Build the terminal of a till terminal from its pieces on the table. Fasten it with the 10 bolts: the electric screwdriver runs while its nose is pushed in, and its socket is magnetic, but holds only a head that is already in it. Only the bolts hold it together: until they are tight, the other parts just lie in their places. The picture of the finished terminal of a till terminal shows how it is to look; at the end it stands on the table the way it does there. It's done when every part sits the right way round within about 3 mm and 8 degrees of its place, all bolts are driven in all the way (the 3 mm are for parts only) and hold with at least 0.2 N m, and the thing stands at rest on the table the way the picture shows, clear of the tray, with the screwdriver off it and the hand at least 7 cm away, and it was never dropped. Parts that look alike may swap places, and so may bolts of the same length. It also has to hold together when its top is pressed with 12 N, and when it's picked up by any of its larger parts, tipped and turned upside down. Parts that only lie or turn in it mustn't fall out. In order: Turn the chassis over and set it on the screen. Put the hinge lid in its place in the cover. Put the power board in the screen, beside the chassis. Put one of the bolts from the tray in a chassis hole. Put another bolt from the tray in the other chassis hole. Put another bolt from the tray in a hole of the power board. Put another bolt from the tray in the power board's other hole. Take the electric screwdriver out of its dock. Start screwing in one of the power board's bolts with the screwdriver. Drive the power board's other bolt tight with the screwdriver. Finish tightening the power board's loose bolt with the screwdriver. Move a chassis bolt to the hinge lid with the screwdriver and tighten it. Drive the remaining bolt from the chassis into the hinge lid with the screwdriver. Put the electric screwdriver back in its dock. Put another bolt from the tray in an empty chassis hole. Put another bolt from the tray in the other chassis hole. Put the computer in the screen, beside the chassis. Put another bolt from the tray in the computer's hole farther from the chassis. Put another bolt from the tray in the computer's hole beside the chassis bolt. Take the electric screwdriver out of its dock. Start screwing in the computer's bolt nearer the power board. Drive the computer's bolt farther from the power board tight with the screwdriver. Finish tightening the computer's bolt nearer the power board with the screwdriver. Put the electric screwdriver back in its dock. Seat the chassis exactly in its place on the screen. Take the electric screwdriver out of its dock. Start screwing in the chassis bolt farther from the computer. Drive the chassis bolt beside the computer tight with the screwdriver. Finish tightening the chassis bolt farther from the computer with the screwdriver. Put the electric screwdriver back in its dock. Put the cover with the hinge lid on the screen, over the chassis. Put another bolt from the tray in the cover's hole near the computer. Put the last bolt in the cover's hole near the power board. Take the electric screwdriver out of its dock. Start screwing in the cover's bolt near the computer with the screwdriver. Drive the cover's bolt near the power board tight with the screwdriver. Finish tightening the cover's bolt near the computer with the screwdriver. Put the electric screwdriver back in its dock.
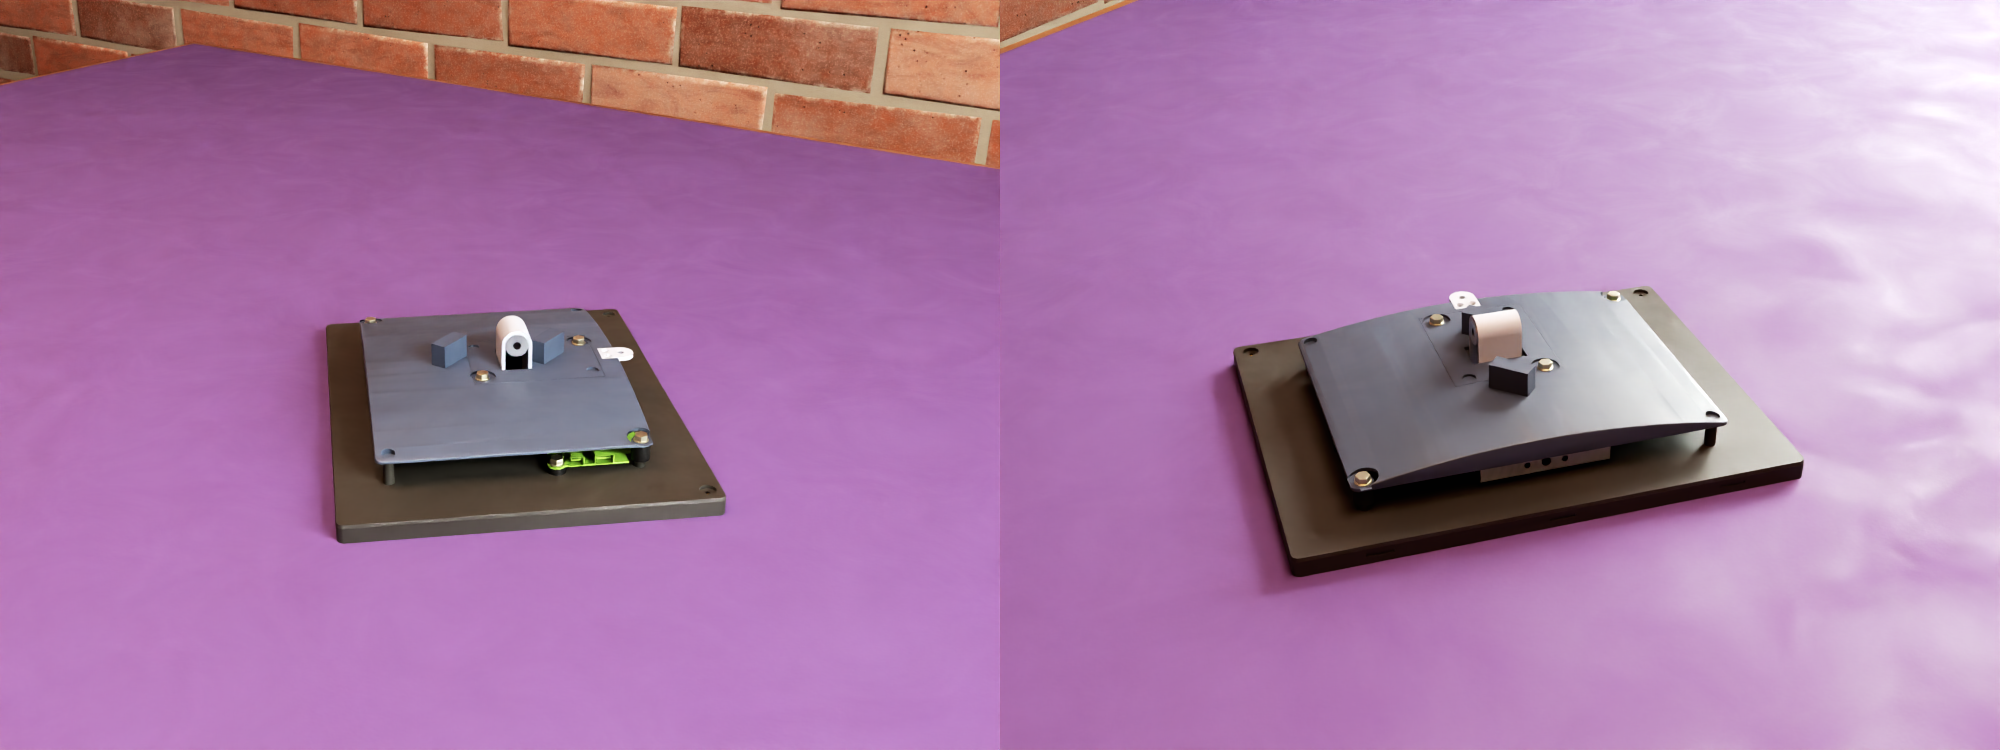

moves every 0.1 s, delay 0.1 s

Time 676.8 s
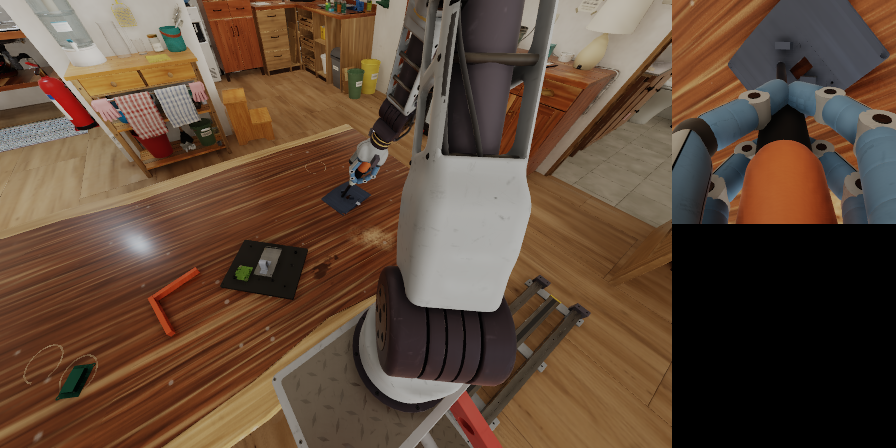C550 R517621408465592518594535507000t520497645i518508646m482506645r482494646e534489340 E466550

R502496499
R502493499
R504491499
R503493500
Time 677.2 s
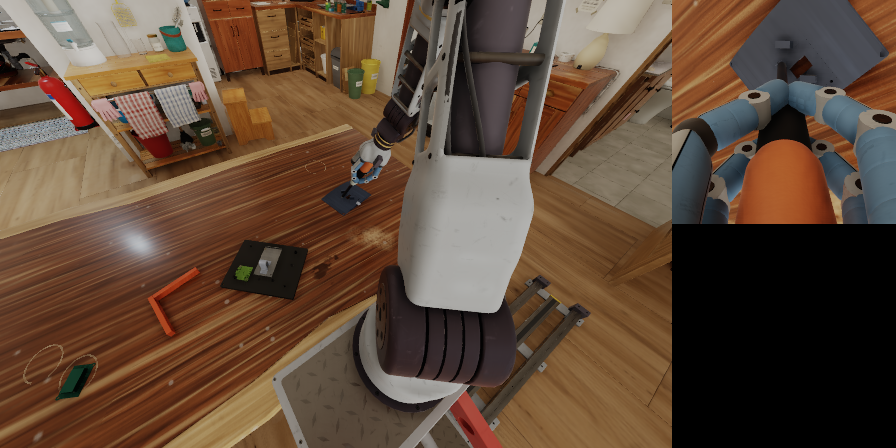C550 R518620407464591518593536508000t520497645i518508646m482506645r482494646e535487338 E466550

hold
hold
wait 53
R500498499
R500493500
